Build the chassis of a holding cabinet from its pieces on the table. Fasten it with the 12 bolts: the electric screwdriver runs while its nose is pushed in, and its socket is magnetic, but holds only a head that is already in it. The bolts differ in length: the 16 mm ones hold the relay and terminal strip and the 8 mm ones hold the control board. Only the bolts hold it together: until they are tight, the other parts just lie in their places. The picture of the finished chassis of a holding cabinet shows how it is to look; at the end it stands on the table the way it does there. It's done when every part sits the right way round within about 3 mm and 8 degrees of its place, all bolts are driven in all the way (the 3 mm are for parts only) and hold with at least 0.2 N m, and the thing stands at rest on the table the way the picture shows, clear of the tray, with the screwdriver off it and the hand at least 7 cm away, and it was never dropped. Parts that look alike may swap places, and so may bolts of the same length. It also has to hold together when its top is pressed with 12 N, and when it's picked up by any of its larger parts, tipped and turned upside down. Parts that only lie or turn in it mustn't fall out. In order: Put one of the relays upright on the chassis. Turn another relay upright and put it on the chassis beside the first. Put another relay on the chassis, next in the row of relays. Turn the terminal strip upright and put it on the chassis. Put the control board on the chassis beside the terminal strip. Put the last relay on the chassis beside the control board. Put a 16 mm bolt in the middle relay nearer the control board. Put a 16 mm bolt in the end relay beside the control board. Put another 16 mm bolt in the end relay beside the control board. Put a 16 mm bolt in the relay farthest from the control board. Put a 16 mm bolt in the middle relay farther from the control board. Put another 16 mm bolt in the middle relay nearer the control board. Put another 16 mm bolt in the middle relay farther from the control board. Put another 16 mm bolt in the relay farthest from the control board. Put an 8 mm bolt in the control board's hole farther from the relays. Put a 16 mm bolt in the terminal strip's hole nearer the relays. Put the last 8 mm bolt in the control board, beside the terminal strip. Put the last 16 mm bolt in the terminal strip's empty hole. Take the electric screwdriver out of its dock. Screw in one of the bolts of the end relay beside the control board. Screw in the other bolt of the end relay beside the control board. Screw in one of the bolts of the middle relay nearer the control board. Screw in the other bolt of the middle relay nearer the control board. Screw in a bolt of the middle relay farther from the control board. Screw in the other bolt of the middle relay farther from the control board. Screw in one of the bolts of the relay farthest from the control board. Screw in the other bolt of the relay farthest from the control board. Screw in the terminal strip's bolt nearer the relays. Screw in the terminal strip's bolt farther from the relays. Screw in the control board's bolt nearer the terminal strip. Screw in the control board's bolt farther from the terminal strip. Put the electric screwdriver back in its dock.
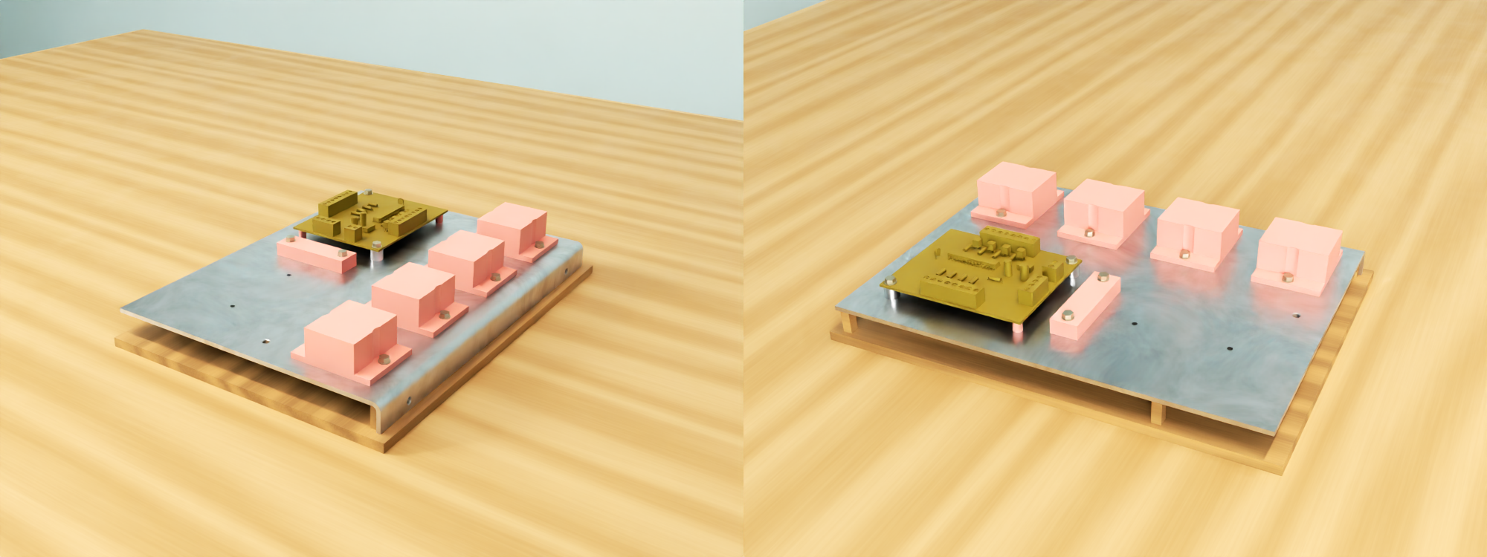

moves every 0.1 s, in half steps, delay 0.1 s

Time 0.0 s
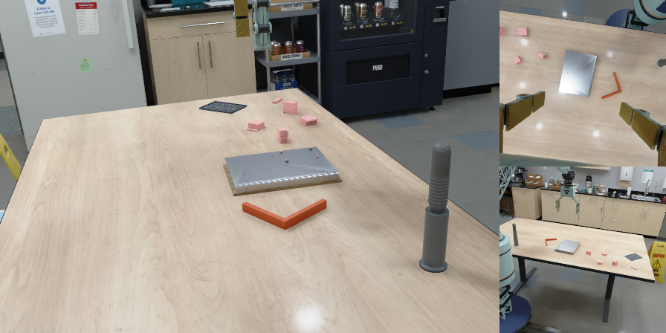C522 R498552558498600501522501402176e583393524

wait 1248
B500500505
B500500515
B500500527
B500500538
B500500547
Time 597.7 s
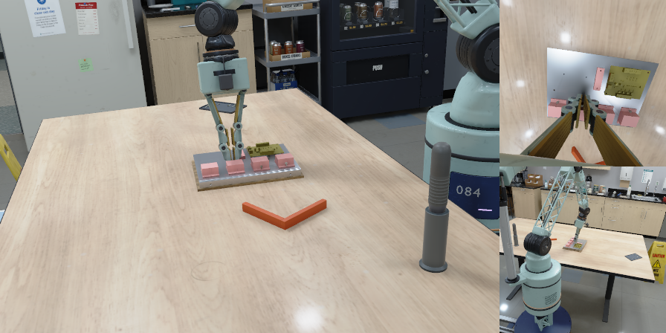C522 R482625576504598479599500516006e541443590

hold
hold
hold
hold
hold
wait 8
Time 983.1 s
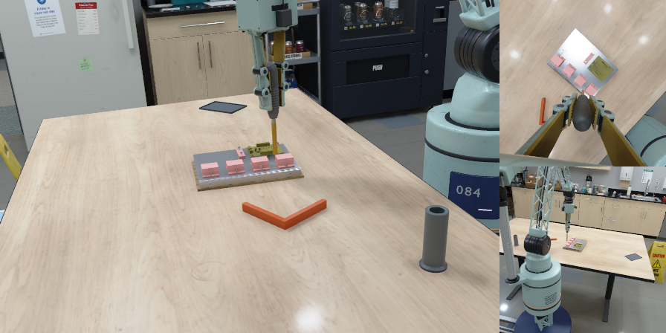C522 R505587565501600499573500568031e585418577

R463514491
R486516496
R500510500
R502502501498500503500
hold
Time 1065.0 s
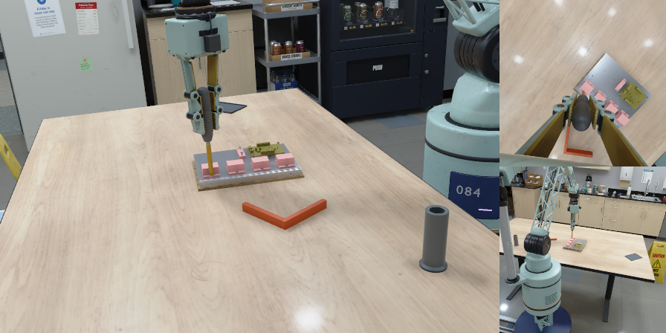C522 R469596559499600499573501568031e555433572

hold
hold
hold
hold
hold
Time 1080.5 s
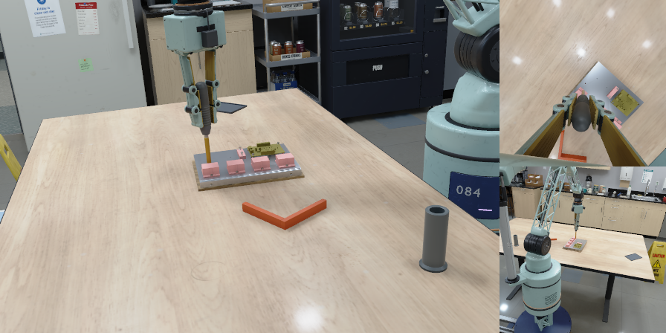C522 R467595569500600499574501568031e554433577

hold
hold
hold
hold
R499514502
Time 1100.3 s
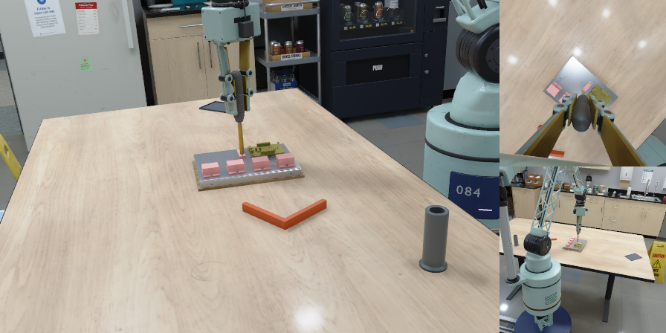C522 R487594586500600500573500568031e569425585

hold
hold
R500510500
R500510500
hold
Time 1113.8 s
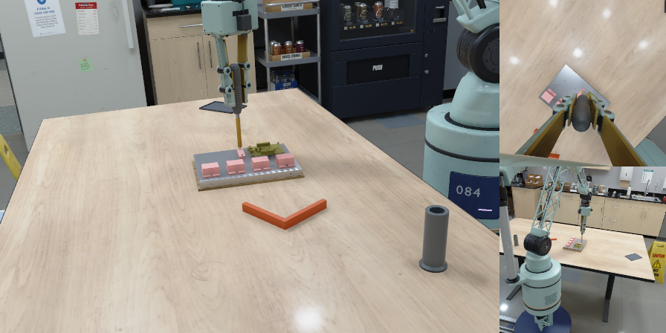C522 R486592597499600498573502568031e569424591

hold
hold
hold
hold
hold
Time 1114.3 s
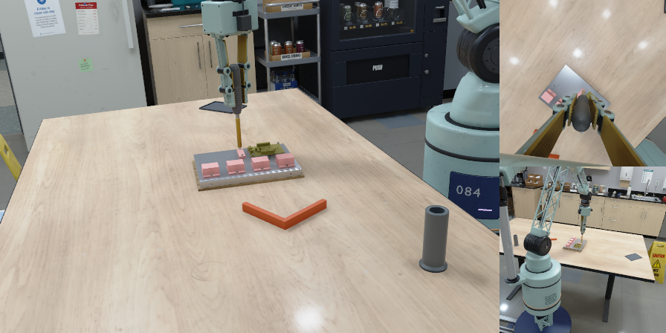C522 R486592597499600498573502568031e569424591

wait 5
R500506500
R500508500
R500510500
R500508500
R502508501
R501510498
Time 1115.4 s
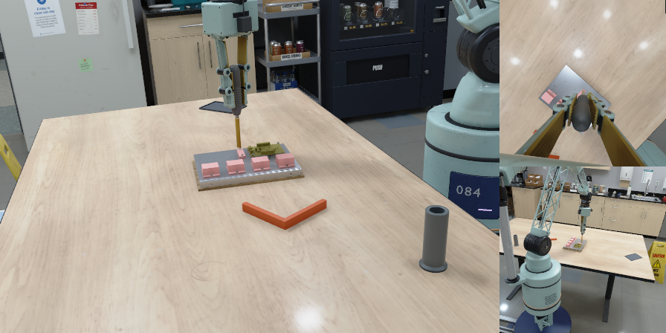C522 R486592597498600498573503568031e569424591

hold
R500508500
R500508500
hold
R500508500
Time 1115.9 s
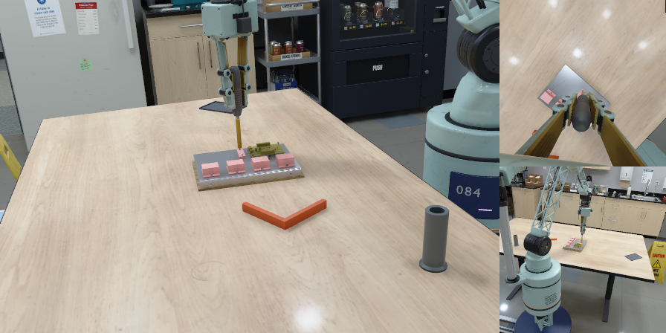C522 R486593597499600498573502568031e568425591

R501510498
R501510498
R500510500
hold
hold
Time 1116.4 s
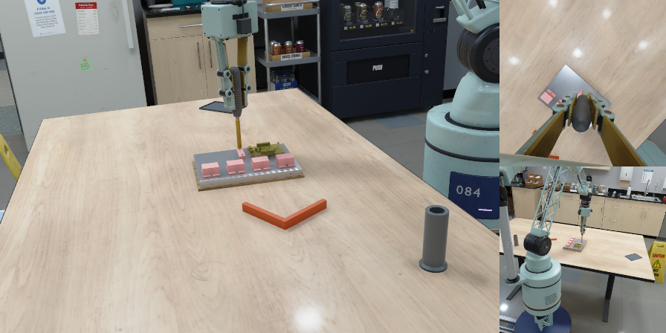C522 R486593597499600498573502568031e568425591

R502510501
hold
R500512500
R501512498
R500510500
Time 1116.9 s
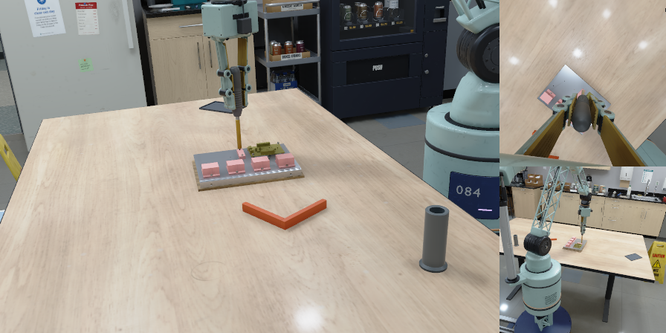C522 R486593597499600498573502568031e568425591

R500508500
R500510500
R501512498
hold
hold
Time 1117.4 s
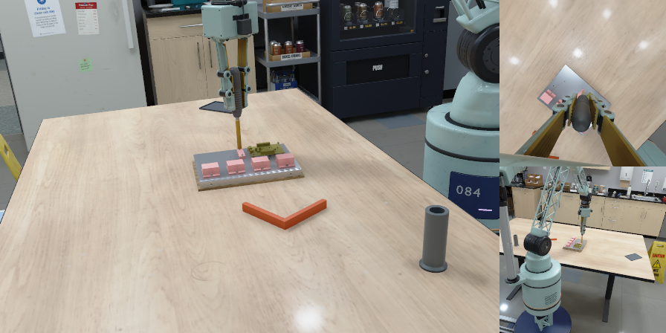C522 R486594597499600498573502568031e568425591

R502512501
hold
hold
hold
hold
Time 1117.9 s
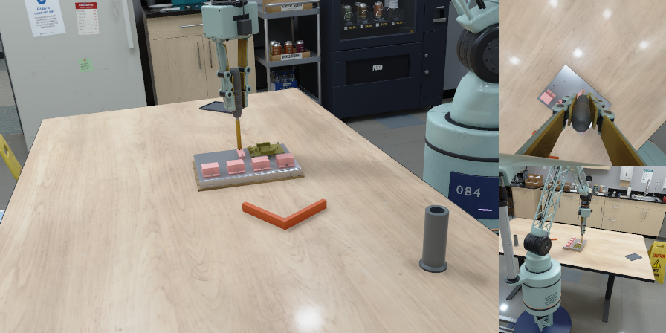C522 R486594597499600497573503568031e568425591

hold
hold
hold
R501512498
hold
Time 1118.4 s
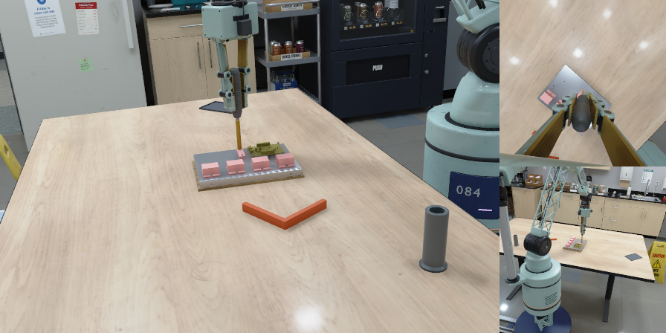C522 R486594597499600498573502568031e568425591

hold
hold
R502512501
hold
hold
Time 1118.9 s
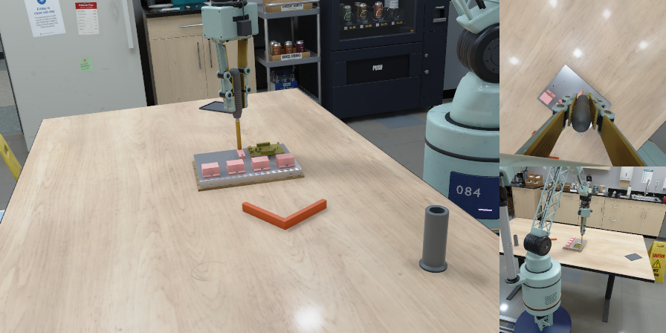C522 R486595597499600498573502568031e567426591

R503512499
hold
hold
hold
R500512500
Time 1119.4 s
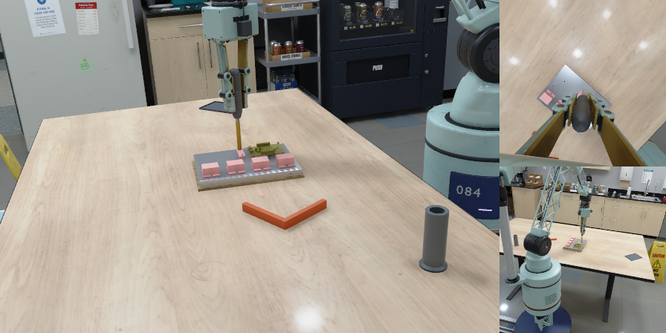C522 R486595597499600498573502568031e567425591

R503512499
hold
hold
hold
R503514499
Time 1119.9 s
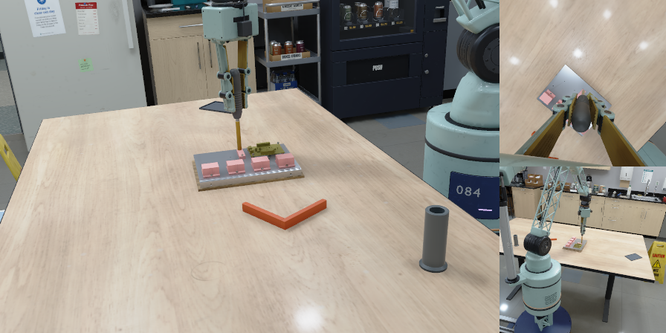C522 R486595597499600498573502569031e567425591

hold
hold
R501512498
hold
hold
hold
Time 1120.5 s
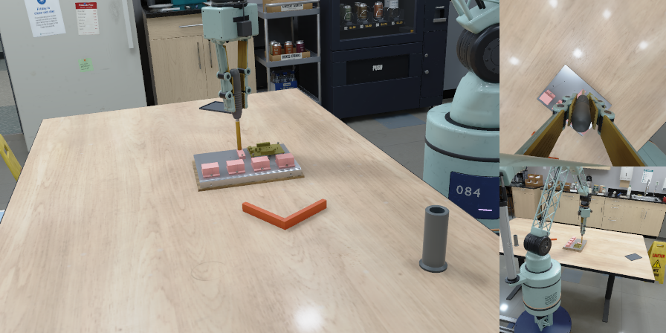C522 R486595597499600498573502568031e567426591

R503514499
hold
R502512501
hold
hold
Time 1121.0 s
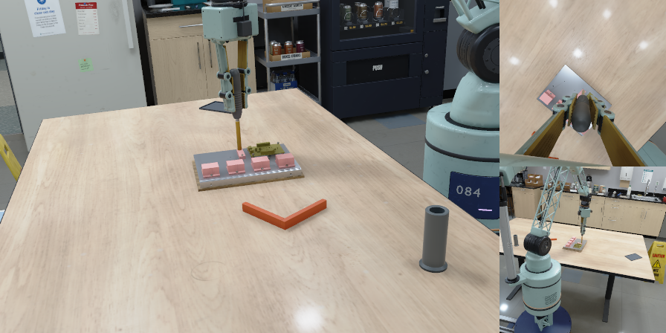C522 R486595597499600498573502568031e567426591

hold
hold
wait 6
R503510499
R503506499500498500500
R503500499500496500500
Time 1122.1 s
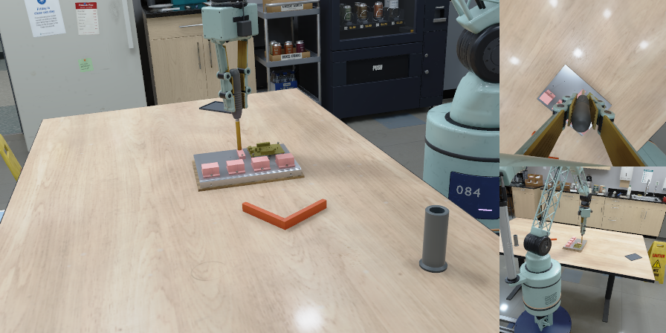C522 R486595597499600497573502568031e567426591

R500496500
R500496500499498497500
R500492500
R503486499
hold
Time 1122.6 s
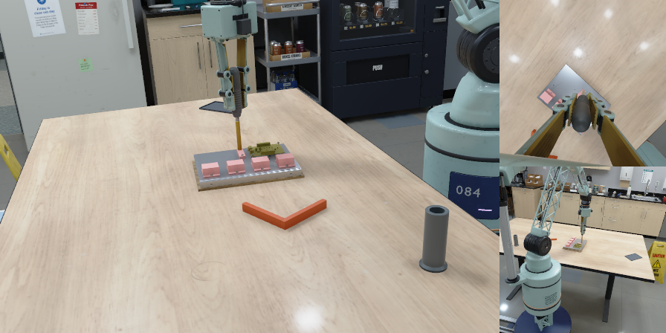C522 R486594597500600497572502570031e568425591

hold
hold
R500498500
hold
hold
hold
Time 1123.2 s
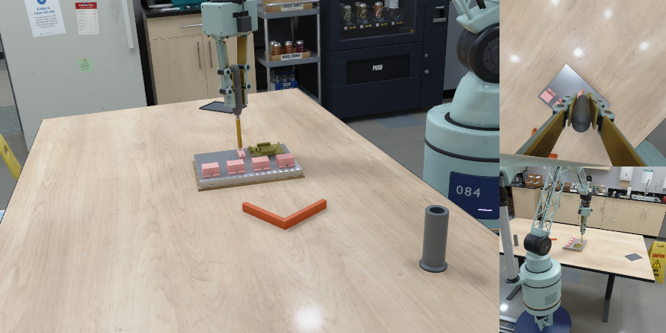C522 R486592597500600497572502570031e569425591

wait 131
R500496500
R500488500
R501480498
R505470492
R515470481
R530480460
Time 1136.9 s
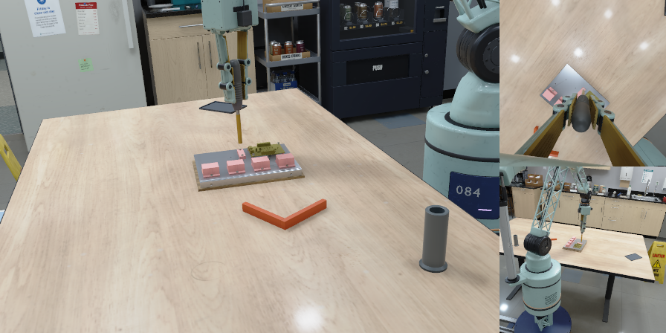C522 R487587596499600497572502570031e573423590

R540494445
R540504445
R532512457
R517518477
R504516493
